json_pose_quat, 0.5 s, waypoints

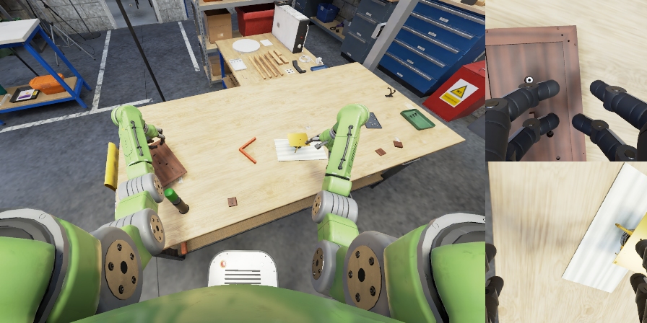R 562 -351 168, 14 0 -99, 86 50 12, 126, tips 18 -74 147, 18 74 147, -18 74 147, -18 -74 147. L 654 445 125, 31 7 -95, 56 -82 13, 28, tips 18 30 148, 18 -14 146, -18 -14 146, -18 14 146. Base. Camera 104 1 796, 54 0 -84, 1 -100 0
{"right": {"position": [0.562, -0.351, 0.168], "rotation": [0.062, 0.501, 0.863, 0.036], "gripper": 0.126, "thumb": [0.018, -0.074, 0.147], "index": [0.018, 0.074, 0.147], "middle": [-0.018, 0.074, 0.147], "ring": [-0.018, -0.074, 0.147]}, "left": {"position": [0.654, 0.445, 0.125], "rotation": [0.015, 0.939, 0.303, 0.161], "gripper": 0.028, "thumb": [0.018, 0.030, 0.148], "index": [0.018, -0.014, 0.146], "middle": [-0.018, -0.014, 0.146], "ring": [-0.018, 0.014, 0.146]}, "base": [0.000, 0.000, 0.000]}

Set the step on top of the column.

{"right": {"position": [0.563, -0.351, 0.167], "rotation": [0.061, 0.501, 0.863, 0.036]}, "left": {"position": [0.624, 0.464, 0.084], "rotation": [-0.026, 0.933, 0.332, 0.133], "gripper": 0.007, "thumb": [0.018, 0.015, 0.134], "index": [0.018, -0.012, 0.131], "middle": [-0.018, -0.012, 0.131], "ring": [-0.018, 0.012, 0.131]}}
